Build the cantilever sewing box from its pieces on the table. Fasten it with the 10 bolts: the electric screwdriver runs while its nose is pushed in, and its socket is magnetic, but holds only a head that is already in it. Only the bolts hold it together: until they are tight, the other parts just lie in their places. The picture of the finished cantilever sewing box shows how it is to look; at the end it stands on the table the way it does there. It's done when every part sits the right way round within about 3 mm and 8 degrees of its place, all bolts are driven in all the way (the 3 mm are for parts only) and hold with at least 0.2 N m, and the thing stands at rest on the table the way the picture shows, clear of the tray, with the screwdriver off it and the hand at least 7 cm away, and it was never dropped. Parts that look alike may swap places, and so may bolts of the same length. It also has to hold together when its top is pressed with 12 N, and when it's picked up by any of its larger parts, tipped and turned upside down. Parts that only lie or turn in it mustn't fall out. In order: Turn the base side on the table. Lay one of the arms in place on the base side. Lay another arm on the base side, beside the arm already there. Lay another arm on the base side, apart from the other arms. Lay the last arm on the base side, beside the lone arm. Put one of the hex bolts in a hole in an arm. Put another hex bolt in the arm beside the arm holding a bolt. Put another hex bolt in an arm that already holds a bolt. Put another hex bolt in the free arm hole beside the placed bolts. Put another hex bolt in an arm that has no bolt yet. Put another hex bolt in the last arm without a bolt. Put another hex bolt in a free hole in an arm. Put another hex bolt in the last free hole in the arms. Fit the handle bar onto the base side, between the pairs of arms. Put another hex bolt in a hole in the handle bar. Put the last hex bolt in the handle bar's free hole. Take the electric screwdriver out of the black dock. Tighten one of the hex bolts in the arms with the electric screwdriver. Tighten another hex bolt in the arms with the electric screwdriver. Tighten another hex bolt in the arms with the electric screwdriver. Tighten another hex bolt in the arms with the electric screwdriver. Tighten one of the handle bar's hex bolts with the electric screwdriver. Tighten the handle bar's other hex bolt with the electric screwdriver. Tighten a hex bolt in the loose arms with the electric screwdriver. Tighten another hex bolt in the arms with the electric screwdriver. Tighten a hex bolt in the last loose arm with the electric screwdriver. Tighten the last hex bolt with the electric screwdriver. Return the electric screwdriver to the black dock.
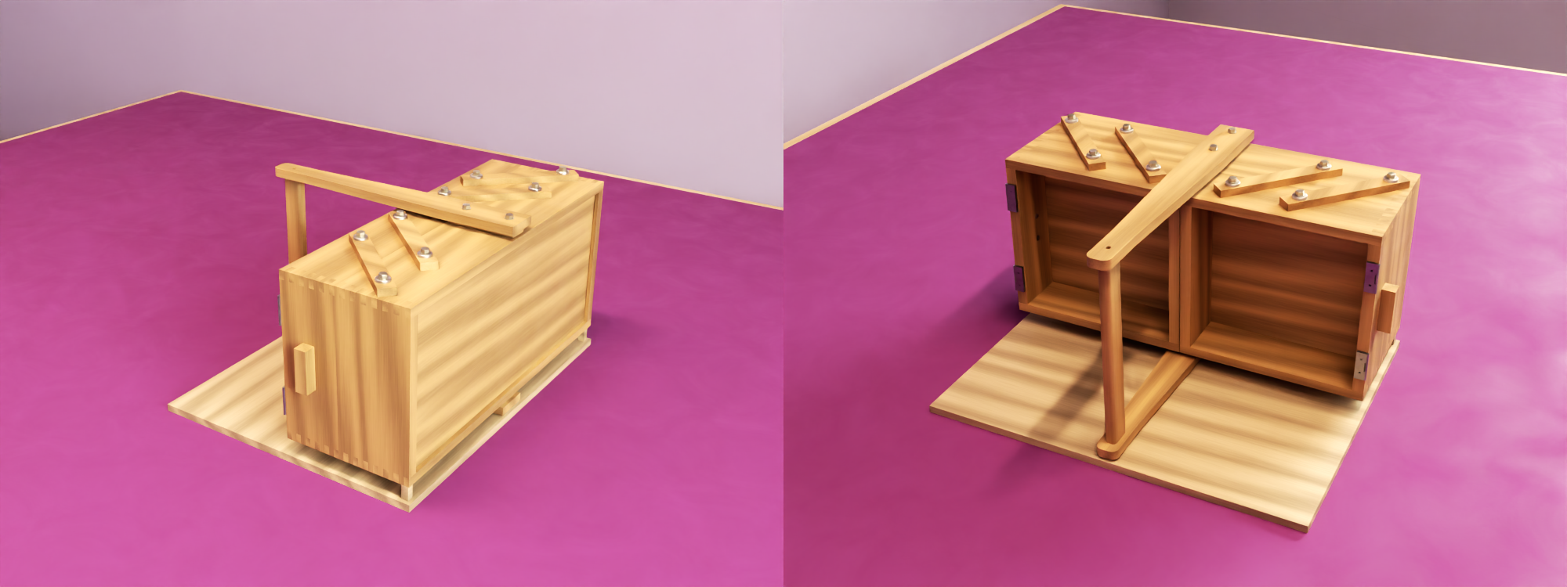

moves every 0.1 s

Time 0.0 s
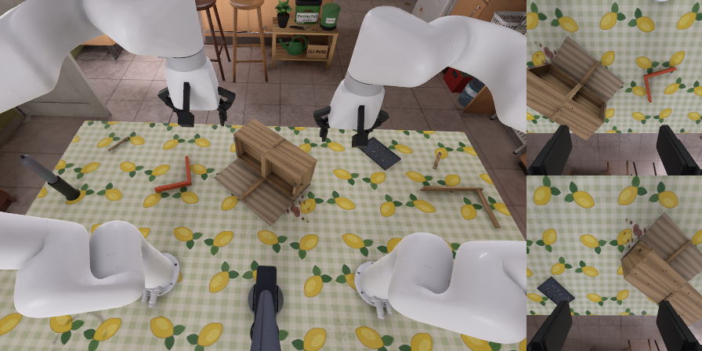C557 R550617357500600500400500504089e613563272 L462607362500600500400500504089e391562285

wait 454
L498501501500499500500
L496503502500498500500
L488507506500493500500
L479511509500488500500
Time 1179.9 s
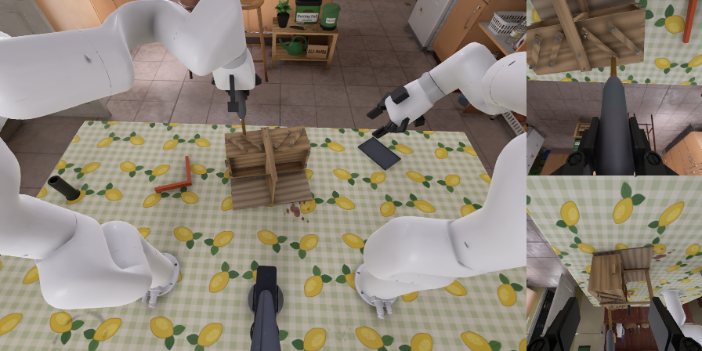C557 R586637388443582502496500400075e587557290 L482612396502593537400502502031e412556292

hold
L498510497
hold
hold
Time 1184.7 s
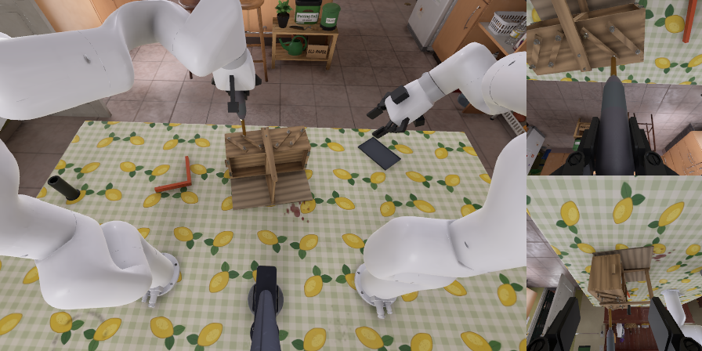C557 R586637388443582502496500400075e587557290 L482612396502593537400502502031e412556292

hold
hold
hold
hold
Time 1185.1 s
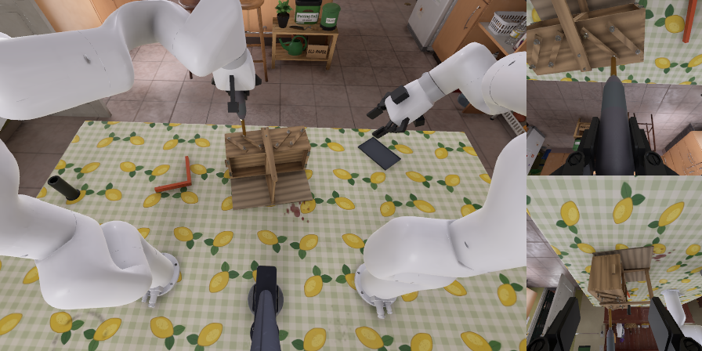C557 R586637388443582502496500400075e587557290 L482612396502593537400502502031e412556292

hold
hold
hold
hold
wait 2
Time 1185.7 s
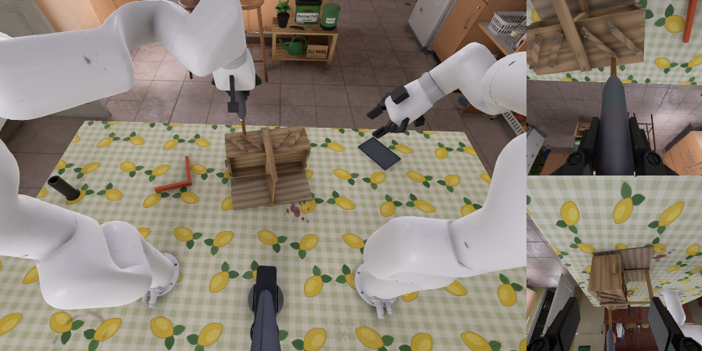C557 R586637388443582502496500400075e587557290 L482612396502593537400502502031e412556292

hold
hold
hold
hold
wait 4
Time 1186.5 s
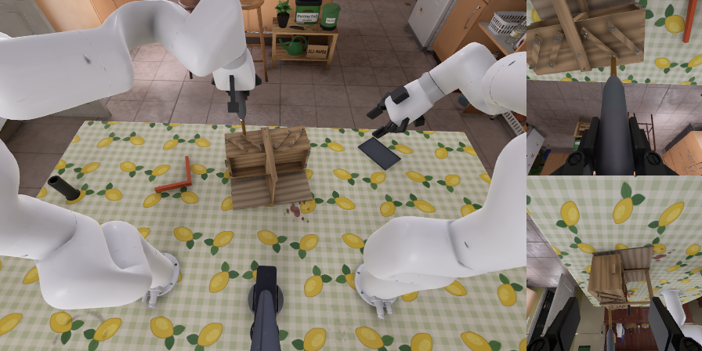C557 R586637388443582502496500400075e587557290 L482612396502593537400502502031e412556292

hold
hold
hold
hold
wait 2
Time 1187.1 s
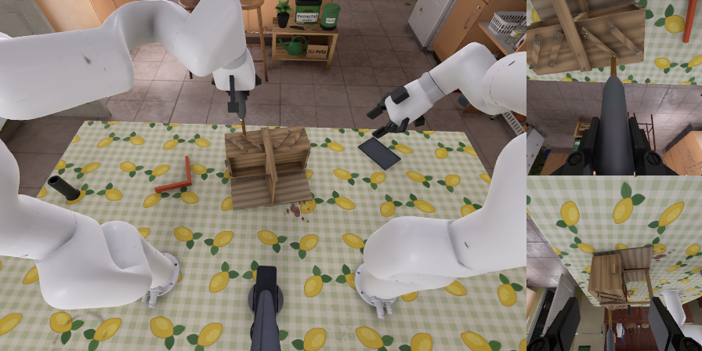C557 R586637388443582502496500400075e587557290 L482612396502593537400502502031e412556292

hold
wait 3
L498506499
L499501500
L500496501
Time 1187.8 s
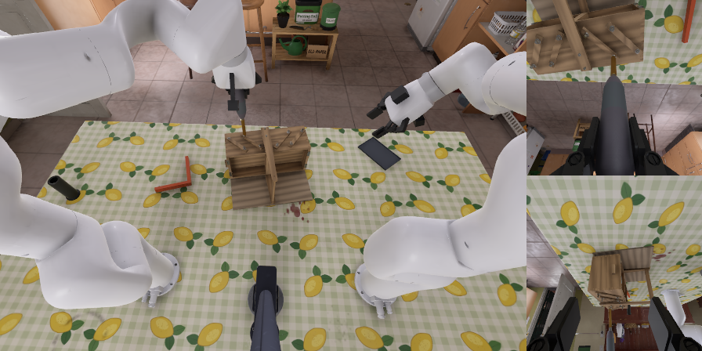C557 R586637388443582502496500400075e587557290 L482611397502593536400501502031e413556292

L500492500
L500490500
L501492501
L501496500
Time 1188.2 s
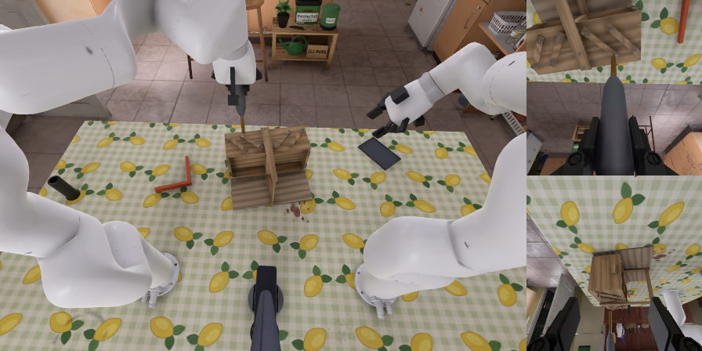C557 R586637388443582502496500400075e587557290 L482609397500594534400499502031e414556293

hold
L500498500
hold
hold
